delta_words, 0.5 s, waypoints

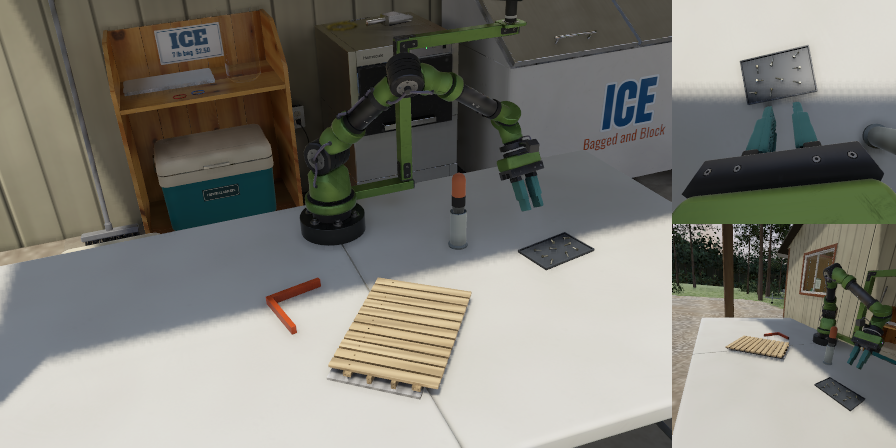R 409 769 1409, 22 86 -45, -90 0 -44, 26. Camera 1622, -4 49 87, 100 8 0

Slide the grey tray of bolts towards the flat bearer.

R left 30 down 1 near 13 tipnear 2 cw 39 close 26
